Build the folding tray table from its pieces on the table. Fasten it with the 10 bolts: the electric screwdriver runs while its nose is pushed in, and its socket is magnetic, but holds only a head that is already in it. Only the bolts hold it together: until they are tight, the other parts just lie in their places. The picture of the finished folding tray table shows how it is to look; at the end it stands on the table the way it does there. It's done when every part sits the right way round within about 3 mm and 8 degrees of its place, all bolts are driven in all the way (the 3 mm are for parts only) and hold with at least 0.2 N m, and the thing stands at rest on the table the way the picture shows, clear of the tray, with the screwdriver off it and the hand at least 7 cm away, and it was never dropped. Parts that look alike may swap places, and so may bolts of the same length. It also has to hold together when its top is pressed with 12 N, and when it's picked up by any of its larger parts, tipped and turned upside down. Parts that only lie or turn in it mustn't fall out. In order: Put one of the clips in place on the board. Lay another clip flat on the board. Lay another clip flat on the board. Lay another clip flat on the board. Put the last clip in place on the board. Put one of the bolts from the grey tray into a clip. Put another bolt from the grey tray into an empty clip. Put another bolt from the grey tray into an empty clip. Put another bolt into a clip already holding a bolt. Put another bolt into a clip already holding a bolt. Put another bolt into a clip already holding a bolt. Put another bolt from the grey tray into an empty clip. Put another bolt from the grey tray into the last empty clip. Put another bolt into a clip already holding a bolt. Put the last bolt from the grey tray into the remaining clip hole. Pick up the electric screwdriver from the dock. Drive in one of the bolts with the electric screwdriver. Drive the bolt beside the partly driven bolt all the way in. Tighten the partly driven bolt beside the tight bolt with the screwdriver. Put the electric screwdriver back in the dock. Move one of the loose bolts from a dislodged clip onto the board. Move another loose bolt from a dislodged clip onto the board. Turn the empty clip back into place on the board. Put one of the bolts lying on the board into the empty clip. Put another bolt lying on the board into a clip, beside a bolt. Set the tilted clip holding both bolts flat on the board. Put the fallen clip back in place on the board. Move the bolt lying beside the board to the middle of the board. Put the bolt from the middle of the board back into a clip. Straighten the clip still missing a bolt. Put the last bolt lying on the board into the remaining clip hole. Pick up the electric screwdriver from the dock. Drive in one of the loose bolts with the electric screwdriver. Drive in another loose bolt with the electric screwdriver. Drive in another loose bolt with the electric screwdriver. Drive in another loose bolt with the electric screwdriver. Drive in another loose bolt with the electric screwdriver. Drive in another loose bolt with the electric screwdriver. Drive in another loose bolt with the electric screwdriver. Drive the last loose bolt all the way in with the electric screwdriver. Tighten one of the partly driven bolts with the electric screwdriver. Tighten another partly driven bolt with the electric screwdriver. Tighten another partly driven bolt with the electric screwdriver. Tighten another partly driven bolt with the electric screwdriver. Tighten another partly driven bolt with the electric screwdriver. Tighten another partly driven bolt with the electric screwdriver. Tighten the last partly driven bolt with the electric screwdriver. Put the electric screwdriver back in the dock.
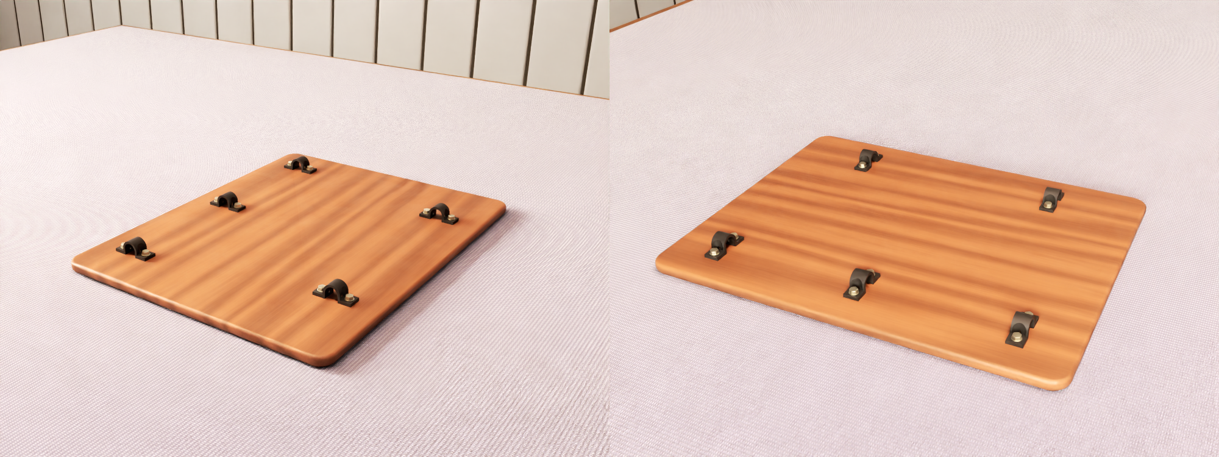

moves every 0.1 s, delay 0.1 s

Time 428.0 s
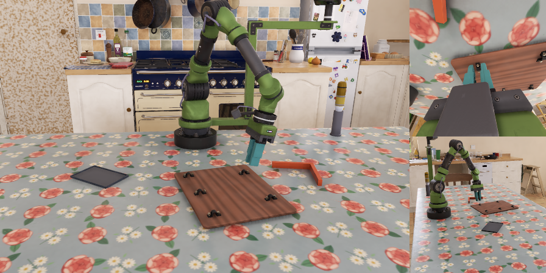C518 R536599485477597493530501405030e509489526

R533490495501497510528
R541489496500497512500
R547488499499496512500
R549487502498496510500
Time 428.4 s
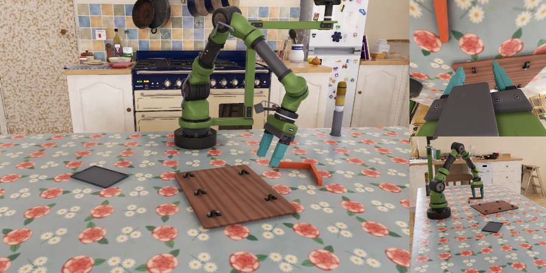C518 R548595483465593493533506406066e518495523

R550486507498496509500
R550486510497495507500
R549487514497495505500
R547488518497495503500
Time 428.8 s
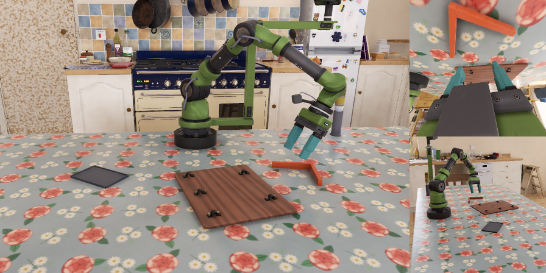C518 R572588486452587487539508408066e538507526

R546489521497495501500
R546489525497494499500
R545488529497494497500e519516514
R543487533498495495500e515515509
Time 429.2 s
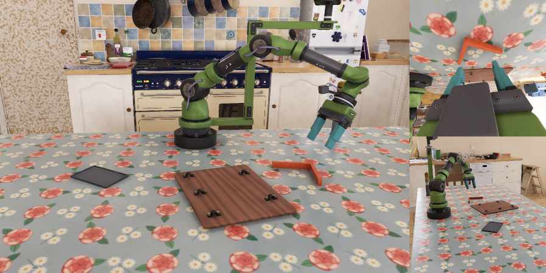C518 R589584494452586481545505411066e547513531

R539488536499495493500e511512507
R536490538500495492500e509510508
R535490540501495491500e508508508
R534490543502495489500e507506509
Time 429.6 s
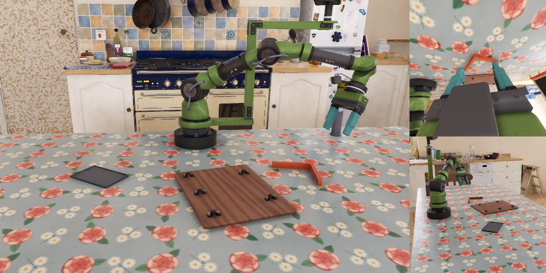C518 R609578511463590476553499415066e554520536

R531490545504495488500e504502507
R529489547505495487500
R525489550507495486500e497493503
R521489553509495485500
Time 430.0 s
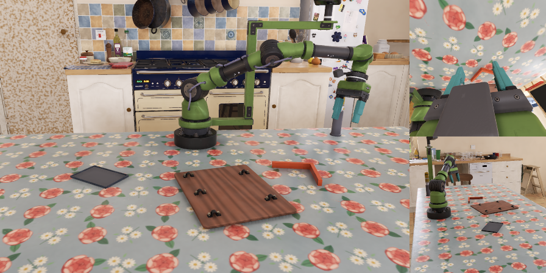C518 R622574530482596479558493419066e554519539

R517489553511495484500
R513489555513495484500
R511488555515495484500e488492485
R509487556517495483500
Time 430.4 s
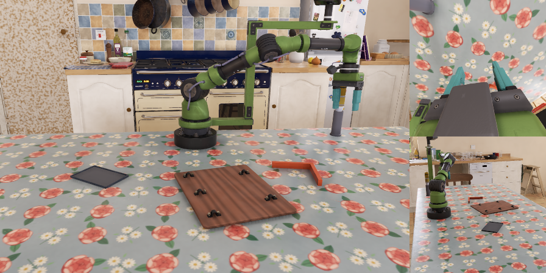C518 R629569553506600494562492422066e550514536

R505486555519495484500
R502486552519495485500
R499489543517496488500
R498493532513497492500
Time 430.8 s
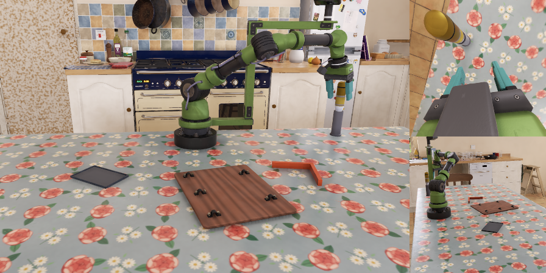C518 R632563576528594520566496425066e546514529

R498497518508498495500
R499498508505499497500
R500499502502499499500
hold
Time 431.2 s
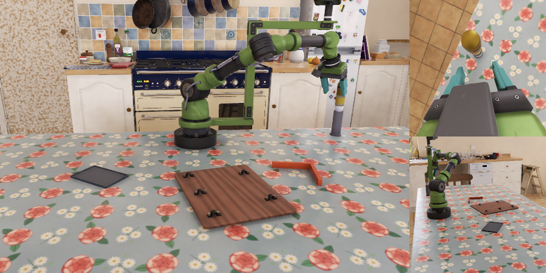C518 R631562583534589530568500426066e545515526

R500501500
hold
hold
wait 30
R506504506
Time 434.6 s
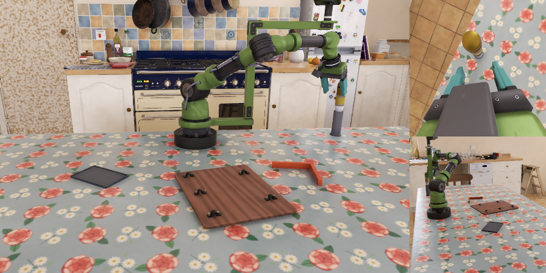C518 R631562583533589531568500427066e545515526

R514508513
R519512518
R520513518
R518511518
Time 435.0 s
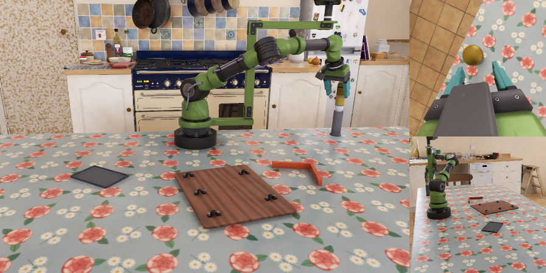C518 R638566589533589531568500427066e552519533

R515508516
R512506513
R508505508
R504503504
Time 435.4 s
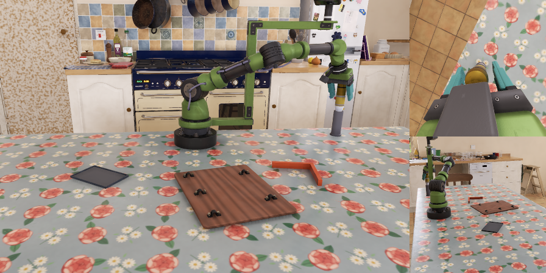C518 R644569595533589531568500427066e556522540

R502501501
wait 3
R500500500
R500500500500500500460
R500500500500500500460
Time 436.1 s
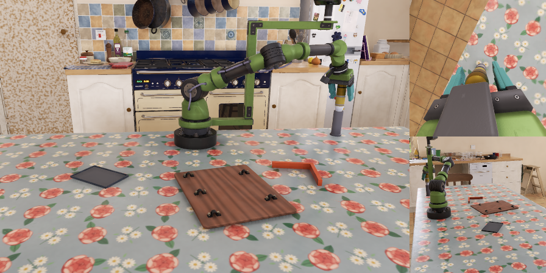C518 R644569595533589531568500427066e557522540

R500500500500500500460
R500500500500500500460
R500500500500500500460
R500500500500500500490
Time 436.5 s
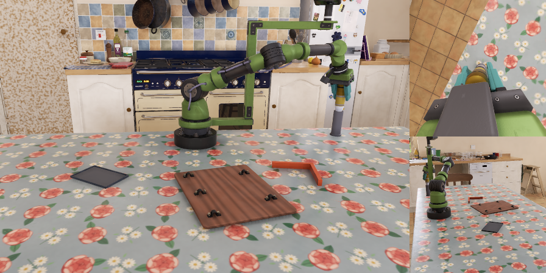C518 R644569595533589531568500427041e557522540

R500500500500500500490
R500500500500500500490
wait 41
R500498500
R500495500
R499490499
R498487499501500499500
R497483496504500497500e494497487
R495481492507500496500
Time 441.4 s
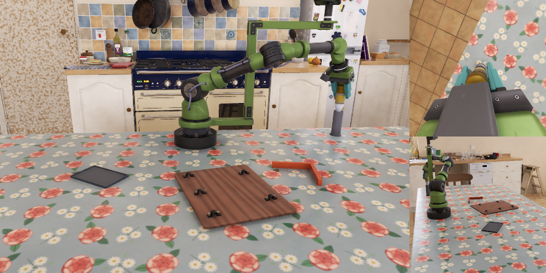C518 R644566595534588532568500427041e555521538

R494479490509500495500
R492477490510500494500
R491475488510500493500
R490473486509500493500
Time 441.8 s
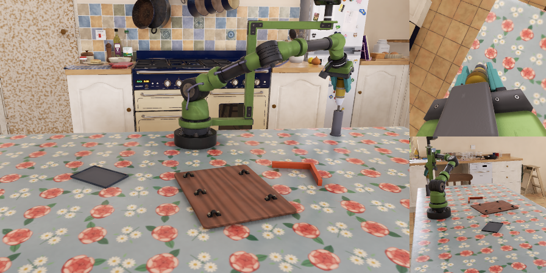C518 R641558591540582541568503427041e550520530

R490471485509500494500
R489470485508500495500
R490471484507500496500e485501481
R491473485505500497500
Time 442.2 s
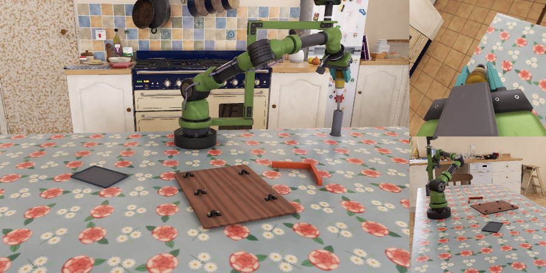C518 R636545584548570552569506427041e540519517

R494484489503501499500
R497493493501502501500
R497500487500506504500
R496501476500511506500
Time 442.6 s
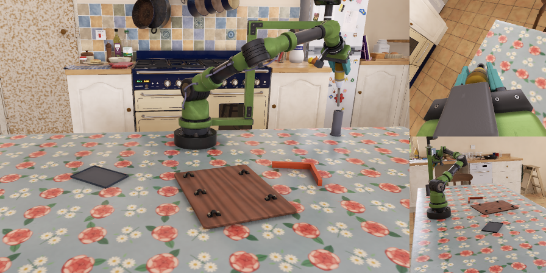C518 R634539580550568553567509426041e537517515

R493502464501517510500
R489501456502521513500e479486493
R485501450502525514500
R482502448502528515500
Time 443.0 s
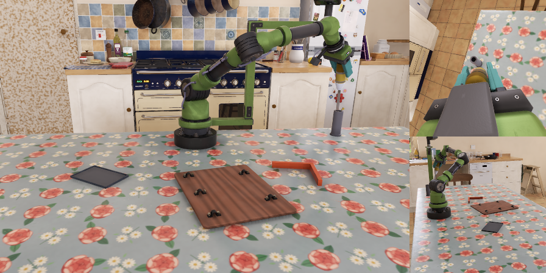C518 R631540566551574543547518414041e531513512

R479502447502530515500e473481498
R476502447502530514500
R474501449502531513500
R472500451502532513500
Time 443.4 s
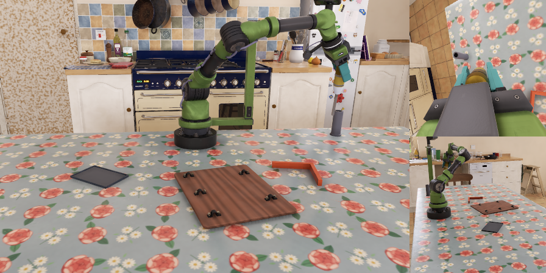C518 R622541544549584524503526404041e519505511

R470499452502533513500e477483507
R468499453503534512500
R466499455502534511500
R463499458502535511500
